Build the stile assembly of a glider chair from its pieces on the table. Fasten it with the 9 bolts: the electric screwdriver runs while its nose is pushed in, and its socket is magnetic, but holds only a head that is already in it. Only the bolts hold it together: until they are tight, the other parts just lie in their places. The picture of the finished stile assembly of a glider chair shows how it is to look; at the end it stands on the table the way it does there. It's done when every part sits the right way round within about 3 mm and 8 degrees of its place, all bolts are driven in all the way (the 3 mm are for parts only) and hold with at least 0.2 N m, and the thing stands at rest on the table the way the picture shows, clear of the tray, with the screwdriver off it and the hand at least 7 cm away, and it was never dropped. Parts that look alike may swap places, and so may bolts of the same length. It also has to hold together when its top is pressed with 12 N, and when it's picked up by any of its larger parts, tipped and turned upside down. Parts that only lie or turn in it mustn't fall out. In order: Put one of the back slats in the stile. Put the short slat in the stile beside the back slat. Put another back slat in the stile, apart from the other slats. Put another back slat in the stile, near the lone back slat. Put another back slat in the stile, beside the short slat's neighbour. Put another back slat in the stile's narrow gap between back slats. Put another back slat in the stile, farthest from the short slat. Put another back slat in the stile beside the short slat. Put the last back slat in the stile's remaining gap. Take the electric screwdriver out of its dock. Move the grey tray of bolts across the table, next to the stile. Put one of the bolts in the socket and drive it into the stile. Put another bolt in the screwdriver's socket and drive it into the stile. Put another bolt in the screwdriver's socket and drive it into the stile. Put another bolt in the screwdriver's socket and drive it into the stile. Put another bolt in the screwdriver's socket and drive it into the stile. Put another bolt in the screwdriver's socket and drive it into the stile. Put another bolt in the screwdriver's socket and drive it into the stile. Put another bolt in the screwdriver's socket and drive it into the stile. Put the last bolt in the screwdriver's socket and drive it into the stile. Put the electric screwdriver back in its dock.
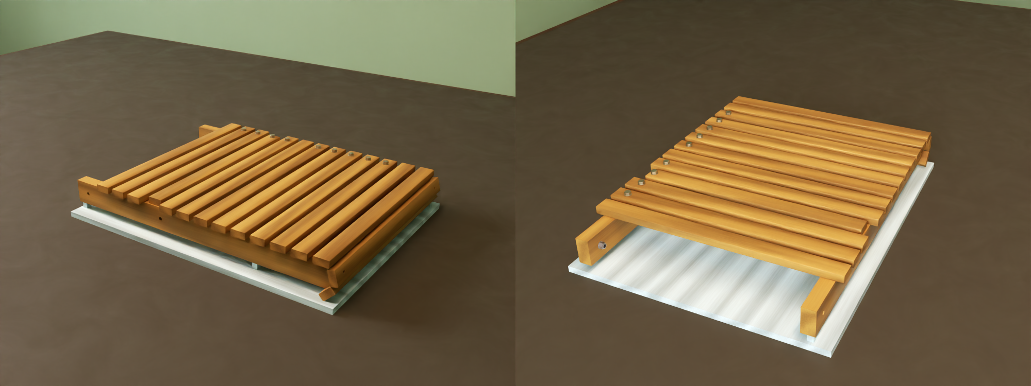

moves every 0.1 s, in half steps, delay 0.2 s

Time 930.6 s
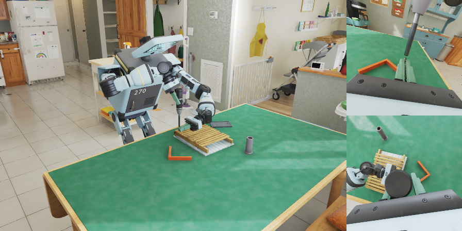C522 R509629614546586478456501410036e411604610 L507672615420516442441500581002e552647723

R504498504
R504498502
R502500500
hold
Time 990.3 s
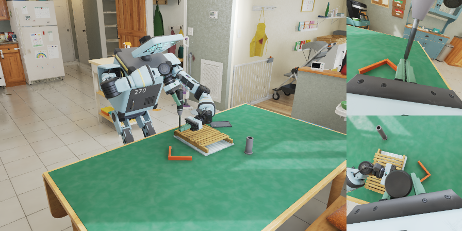C522 R510631615546586477456500410036e412606610 L507672615420515442441500581002e551649723

R500498500
hold
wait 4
Re508524501
hold
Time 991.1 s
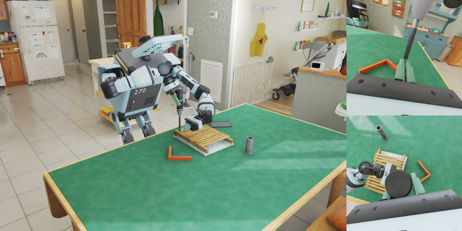C522 R509631614547586478456501410036e412606610 L507672615420515441441500581002e551649723

hold
hold
hold
hold
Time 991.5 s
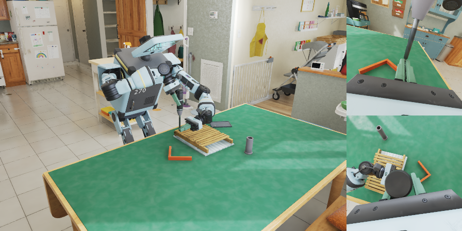C522 R509631614546586478456501410036e413609610 L507672615420515441441500581002e550649723

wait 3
R500498500500502500500
R500498500500508500500
R498498500500518500500
R498498500500526500500
R500498498500532500500
R500498498500536500500
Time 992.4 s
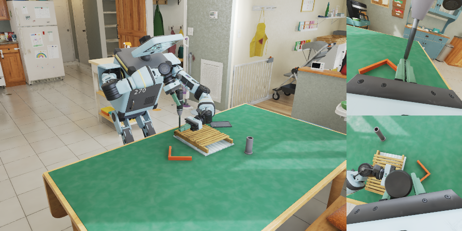C522 R509631614544586474448501415036e415608611 L507672615420515442441500581002e550649723

R498498498500536500500
R498498500500536500500
R498498500500536500500
R498498500500536500500
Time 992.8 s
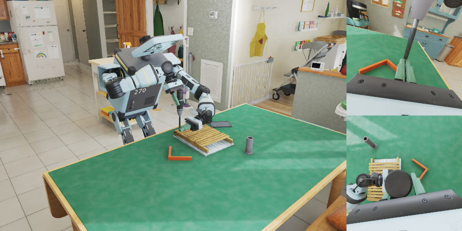C522 R509631614536586463427501431036e420606612 L507672615420515441441500581002e550649723

R498498500500536498500
R498498500500536498500
R498498502500536500500e525476514
R498498500500538500500e521464516 Le506496498
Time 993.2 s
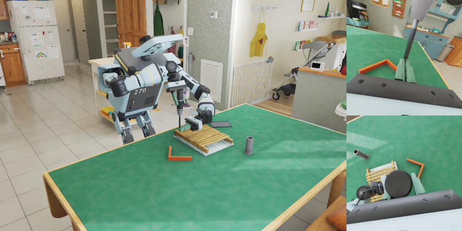C522 R509631613526586456413501451036e424605614 L507672615420515441441500581002e550649723

R498494500500536498500e521462516
R498498500500536500500e521468518
R498490500498536498500e523462520 Le502500500
R496500500500536500500e523468520
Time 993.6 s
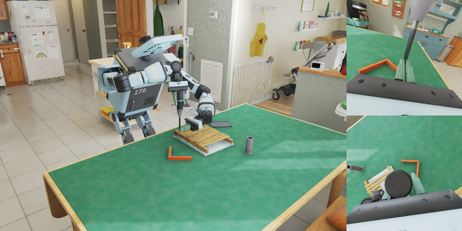C522 R508632613512586451403500476036e429599617 L507672616420515442441499581001e551648723

R498504502500534500500e523476520
R500486500498532498500e518464523
R498498502498524498500e515476517 Le504502500
R500498502498512498500
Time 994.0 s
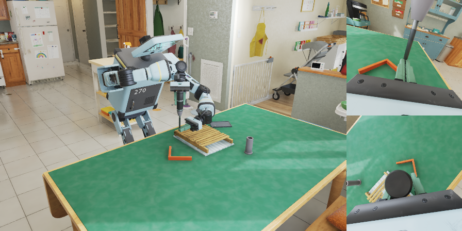C522 R508631613499586449400500503036e434592622 L507672615420514441441500580001e551648723

hold
R500502500500500500500
hold
hold
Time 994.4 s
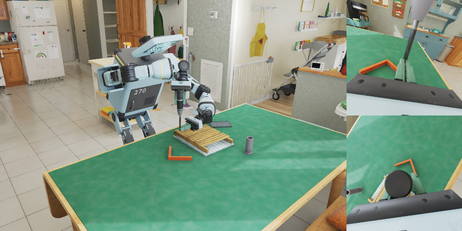C522 R507631613493586449401500514036e436589624 L507672615420515441441500580001e551648723

hold
hold
L500502502500500500514
L500502502500500500511
hold
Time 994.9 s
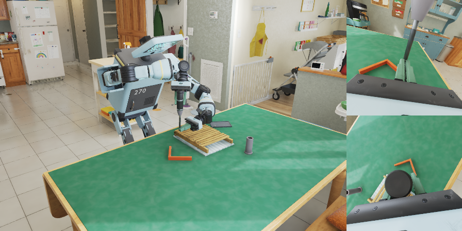C522 R507631613493586449401500514036e436589624 L507672615420515441441500580001e551648723

hold
R500496502
R498492502e498486504
R500484502 L506498506500500498500
R500478502500498500500e497474508 L511496513
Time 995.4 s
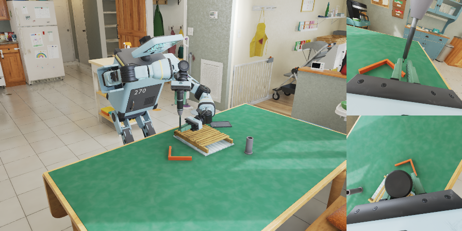C522 R507631613493586449401501514036e436589624 L507672616420515441441500580012e551648723

R501478508502492500500 L516498525502504496503
R505480514504480500500 L515506541505508492500
R508494527508464503500 L512514561507514484493
R513508541508448503500 L506520579510520477500
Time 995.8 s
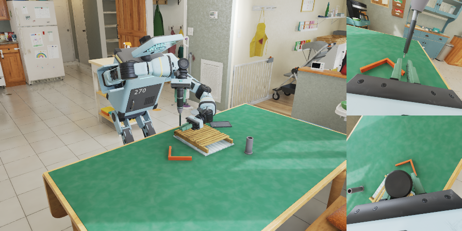C522 R508627614495586449401501512036e435584625 L509672618420516442442500581016e553647726

R514520551508434501500 L504522588512526473493
R514526557506424500500 L501526594514528471500
R516528559504420498500 L500526588514528473495
R518530559500418496500e470524478 L498530580512524475500e522462522
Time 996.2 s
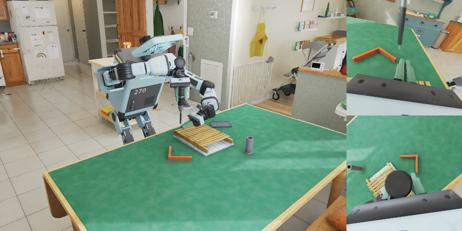C522 R511629623515589457405500468036e429587621 L511676636417535458456502590003e563639736

R516530557496424494500 L495532562509520481500
R512532551494436494500 L495532540507514488500
R509532539494452494500 L495530520504508494500
R506532525496468496500 L495524508
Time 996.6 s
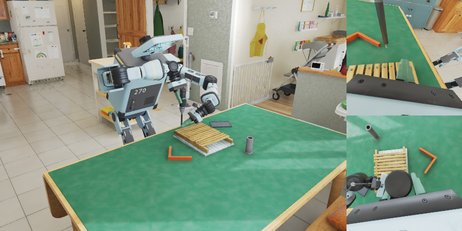C522 R514635634536588470434501425036e425591617 L511682651418551473469501595000e566634739

R503526512498482498500 L498516502
R500518506
R498508502
hold
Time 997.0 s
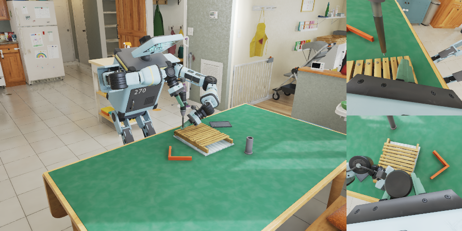C522 R515642640546586478456501410036e423597615 L510687653418553477472500596000e566636739

R500498500
hold
hold
hold
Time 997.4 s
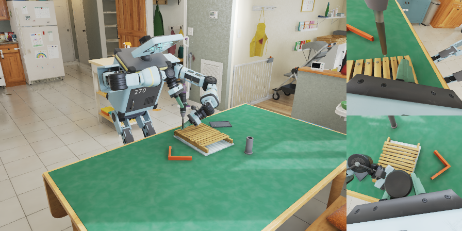C522 R515644640546586478456501410036e423597615 L510687653419553477473500596000e565636739

hold
hold
hold
hold
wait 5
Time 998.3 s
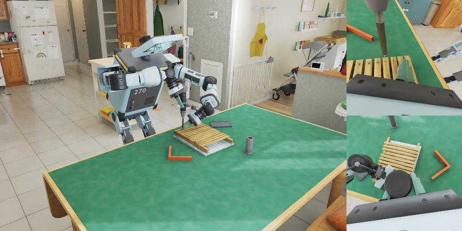C522 R515644640546586478456501410036e423597615 L510687653419553477473500596000e565636739

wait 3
R500500500 L500502500
R500508500 L500504500
R500516500 L500506500
R500520502 L500506498
R498518502 L500506500
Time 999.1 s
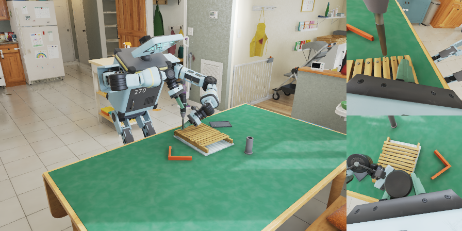C522 R515645640546586478456501410036e423598614 L510688653419553477473500596000e565636739

R498510502 L500504500
R500504500
R500500500 L500502500
hold
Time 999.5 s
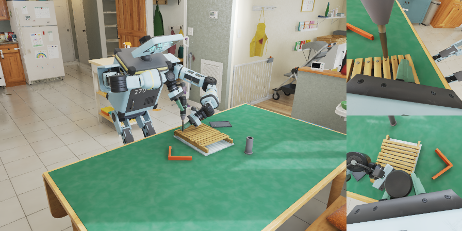C522 R515649640546586478456501410036e423600614 L510689653419553477472500596000e565637739

hold
hold
hold
hold
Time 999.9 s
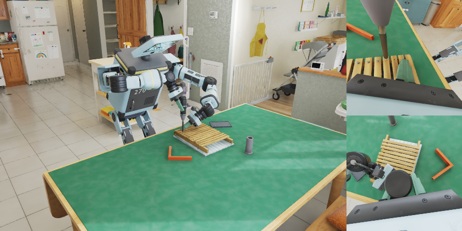C522 R515649640546586478456501410036e423600614 L510689653418553477473500596000e565637739

hold
hold
hold
hold
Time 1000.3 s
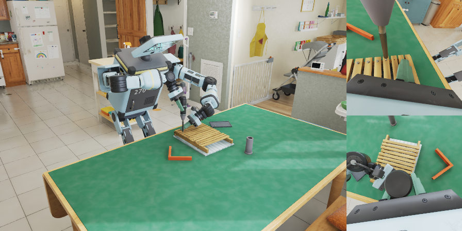C522 R515649640546586478456501410036e423600614 L510689653418553477472500596000e565637739

hold
hold
R500498500
R500500500
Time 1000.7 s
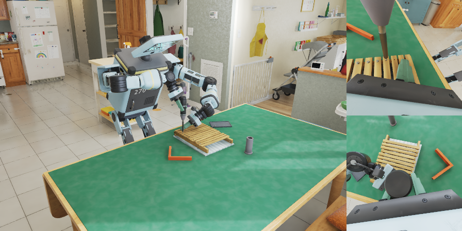C522 R515649640546586478456501410036e423600614 L510689653418553477472500596000e565637739

R500500500498500500500
R500500500
hold
R498498502
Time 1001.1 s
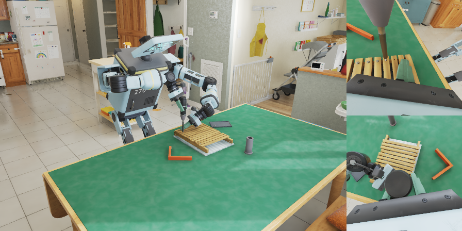C522 R515649640546586477456500410036e423600614 L510689653418553477472500596000e565637739

hold
R498500500
R498500498
R500498496
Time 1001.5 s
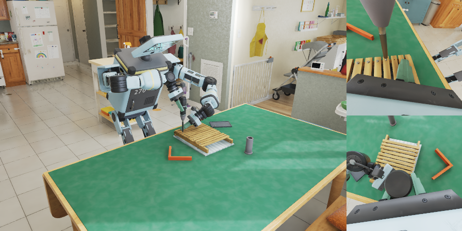C522 R515650640546586477456500410036e423600614 L510689653418553477472500596000e565637739

R502498496500500500500
hold
R502500502
R502498504
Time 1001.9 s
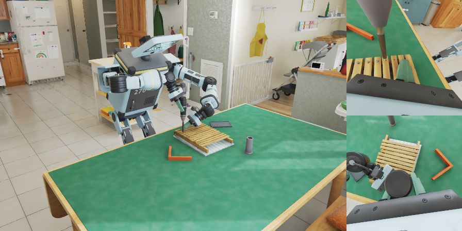C522 R515650640546586478456500410036e423601614 L510689653418553477472500596000e565637739

R500498504
R498498504
hold
R498500500
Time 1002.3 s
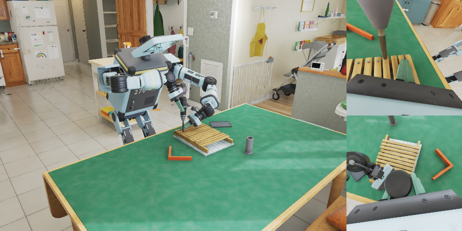C522 R515650640546586477456500410036e423601614 L510689653418553477472500596000e565637739

hold
R500500498
hold
R500500500
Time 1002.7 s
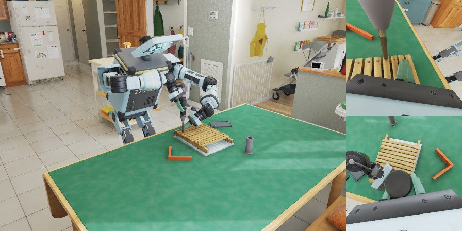C522 R515650640546586478456500410036e423601614 L510689653418553477472500596000e565637739

hold
hold
R500500500
hold
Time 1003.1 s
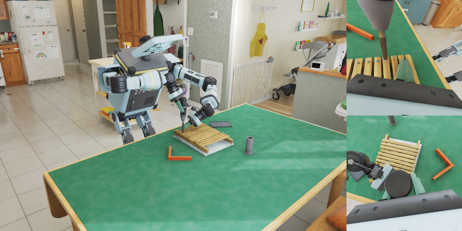C522 R515651640546586477456500410036e423601614 L510689653418553477472500596000e565637739

R498500500
hold
R500500502
hold
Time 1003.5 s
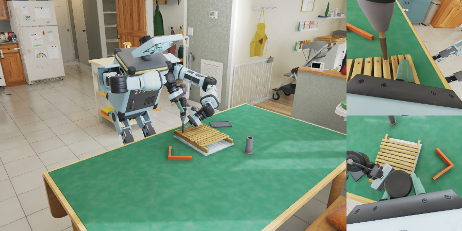C522 R515651640546586477456500410036e423601614 L510689653418553477472500596000e565637739

hold
hold
R498498500
hold
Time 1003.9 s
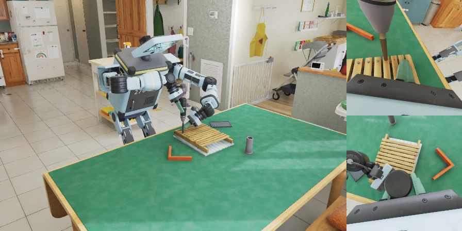C522 R515651640546586477456500410036e423601614 L510689653418553477472500596000e565637739

hold
R500498500
hold
hold
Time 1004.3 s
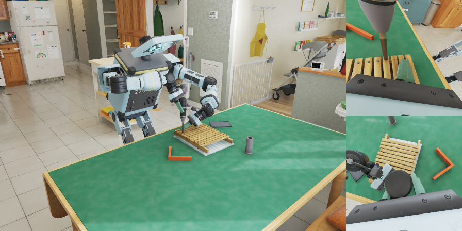C522 R515652640546586477456500410036e423601614 L510689653418553477472500596000e565637739

R500498500
R500498498
R500500498
R500500498
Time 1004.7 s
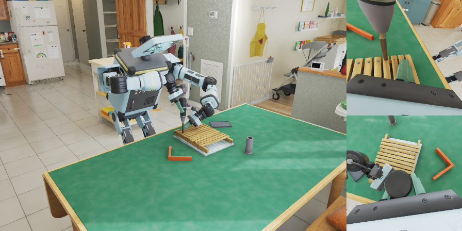C522 R515652640546586478456500410036e423602614 L510689653418553477472500596000e565637739

R500498500
R500500502
R498500504
R498500504
